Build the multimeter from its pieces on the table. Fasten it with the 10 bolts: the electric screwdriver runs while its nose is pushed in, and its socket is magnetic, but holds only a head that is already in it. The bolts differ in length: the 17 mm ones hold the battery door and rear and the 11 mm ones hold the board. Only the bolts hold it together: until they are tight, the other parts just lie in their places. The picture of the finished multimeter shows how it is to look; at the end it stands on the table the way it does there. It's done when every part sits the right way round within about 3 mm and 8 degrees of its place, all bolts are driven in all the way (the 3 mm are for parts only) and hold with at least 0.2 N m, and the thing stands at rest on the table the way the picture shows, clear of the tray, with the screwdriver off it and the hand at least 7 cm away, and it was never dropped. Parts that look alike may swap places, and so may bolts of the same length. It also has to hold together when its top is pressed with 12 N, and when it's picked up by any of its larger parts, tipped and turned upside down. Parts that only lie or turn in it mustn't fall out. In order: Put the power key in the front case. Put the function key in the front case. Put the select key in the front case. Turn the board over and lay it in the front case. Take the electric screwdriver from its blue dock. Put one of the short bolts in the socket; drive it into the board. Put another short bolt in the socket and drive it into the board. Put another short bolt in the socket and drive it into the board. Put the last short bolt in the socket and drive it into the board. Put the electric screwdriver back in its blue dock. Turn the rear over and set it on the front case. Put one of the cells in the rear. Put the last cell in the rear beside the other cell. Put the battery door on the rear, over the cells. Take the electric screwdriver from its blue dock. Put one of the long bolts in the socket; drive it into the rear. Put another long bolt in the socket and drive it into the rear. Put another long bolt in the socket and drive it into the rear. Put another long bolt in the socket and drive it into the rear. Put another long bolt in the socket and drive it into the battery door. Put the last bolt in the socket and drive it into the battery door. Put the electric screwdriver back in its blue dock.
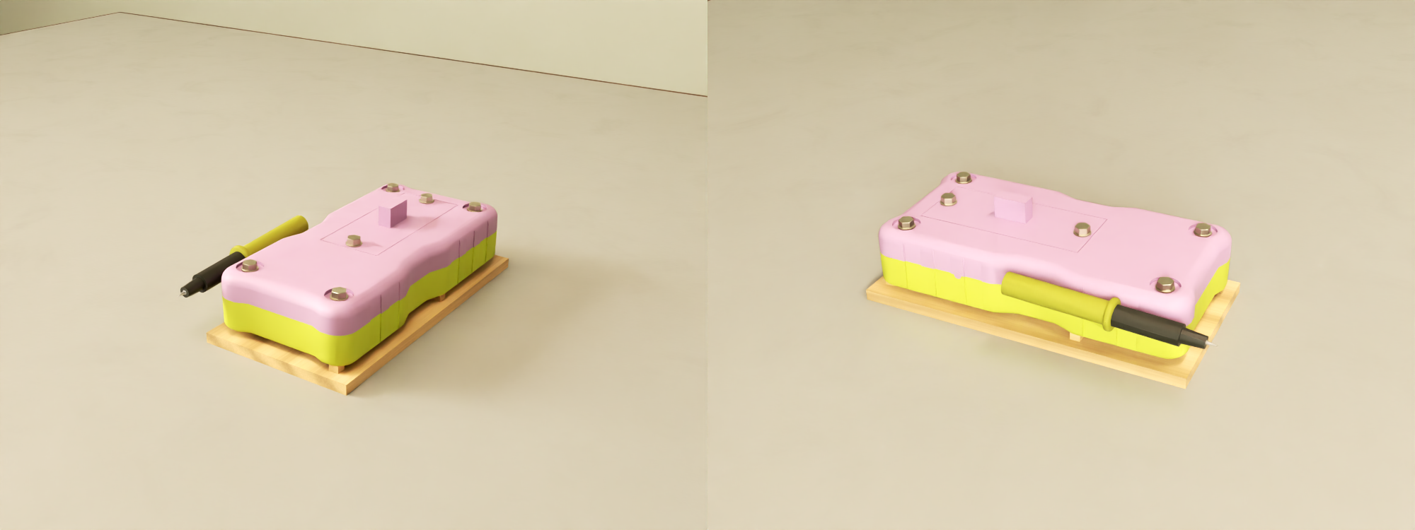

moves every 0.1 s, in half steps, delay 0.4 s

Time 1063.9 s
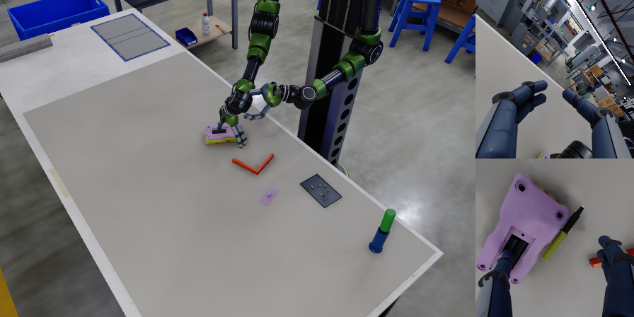C546 R494794570502600496571495430126t500425646i512574646m488574646e530694630 L510728526419529449444437554024t500521646i512480647m488480646e627705600

L530602445539488450500
L537600450541488448500
L540598455541490448500
L547598456539490450500
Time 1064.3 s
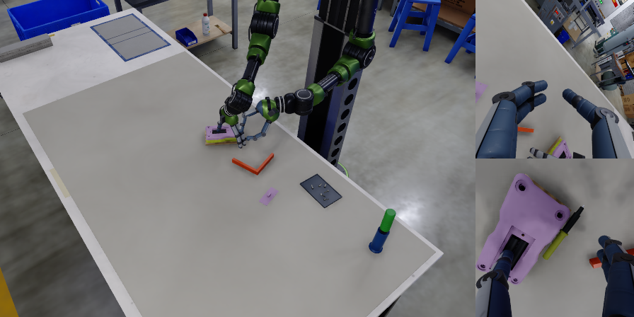C546 R494794570502600496571496430126t500425646i512574646m488574646e530694630 L511745515435562456424446536024t500521646i512480647m488480646e619707594

L552600459539490450500
L557600463540490452500
L557596473537490456500
Rt500501499 L556590480531492461500
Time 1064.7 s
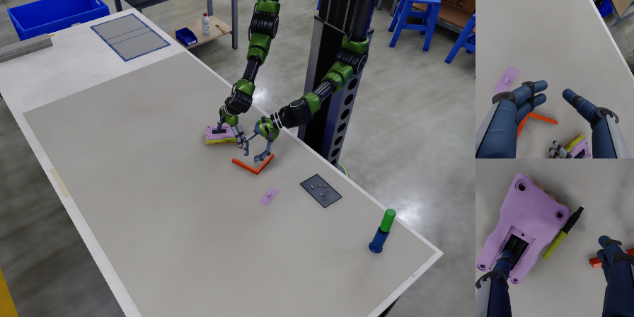C546 R494794570502600496571496430126t500425646i512574646m488574646e530694630 L518763506461587470408465520024t500521646i512480647m488480646e610707583

L546576490525494469500
L531554496514496478500
L516532500507498488500
Rt500500501
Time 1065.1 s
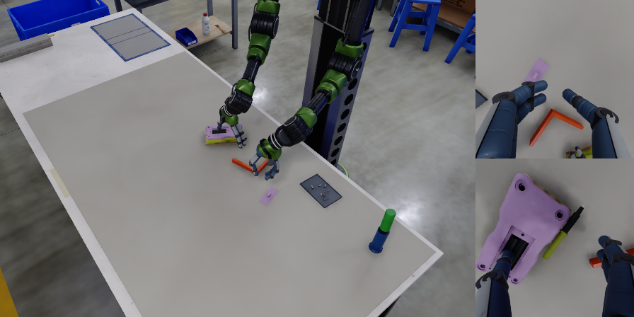C546 R494794570502600496571496430126t500425646i512574646m488574646e530694630 L529782500488599491401489508024t500521646i512480647m488480646e601704570

hold
L500498503500500500500
Rt500501501
hold
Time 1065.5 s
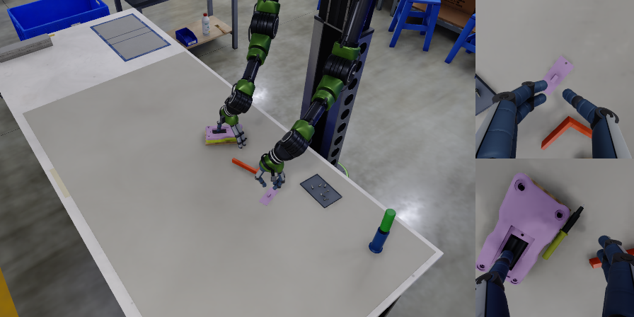C546 R494794570503600496571495430126t500425644i512574646m488574646e530694631 L534791499501600500400501506024t500521646i512480647m488480646e597703564

hold
hold
hold
hold
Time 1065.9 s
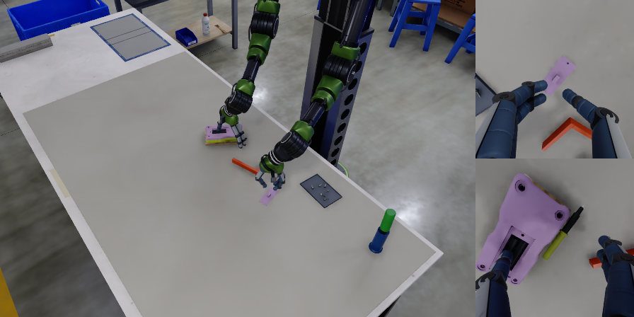C546 R494794570503600496571495430126t500425645i512574646m488574646e530694630 L534791499501600500400501506024t500521646i512480647m488480646e597702564

hold
hold
hold
hold
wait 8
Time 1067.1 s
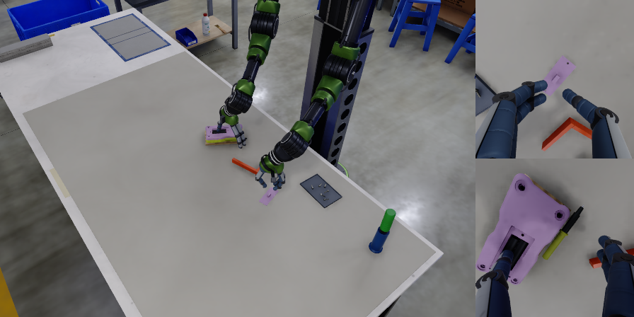C546 R494794570502600496571496430126t500425646i512574646m488574646e530694630 L534791499501600500400501506024t500521646i512480647m488480646e597702564

Rt500501500
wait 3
Lt500496500i500504500m500503500
L499504504t500495500i500505500m500504500
L499512504t500495500i500505500m500504500
L498524506t500499500i500501500m500500501
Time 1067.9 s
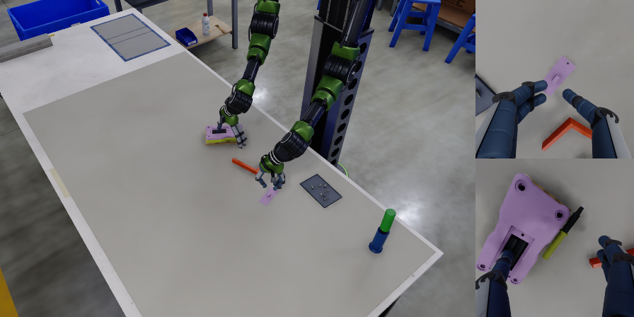C546 R494794570502600496571496430126t500425645i512574646m488574646e530694630 L534791499501600500400501506024t500521646i512480647m488480646e597702564

L499534507t500495498i500504499m500504499
L501540506t500490496i500508497m500508497
L502538504499500502500t500488496i500509497m500509497
L502528504t500493497i500506498
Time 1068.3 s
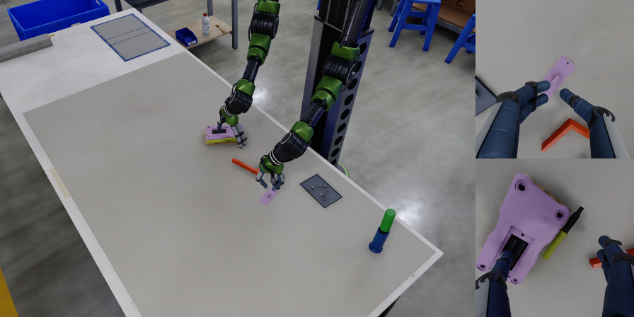C546 R494794570502600496571496430126t500425645i512574646m488574646e530694630 L534794499501600500400501506015t500516646i512485647m488483647e596702563

L502518504t500508503i500495502m500496502
L500506503t500510504
Li500492503
Li500491504m500498501
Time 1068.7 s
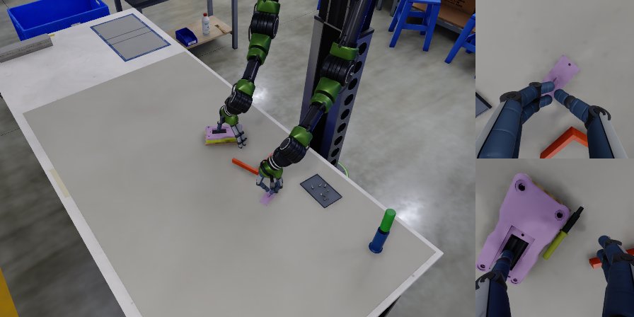C546 R494794570502600496571496430126t500425645i512574646m488574646e530694630 L534800500500600500400500506000t500505642i512493644m488491644e594701560

Li500489504
Li500488505
Li500488505
Li500487506
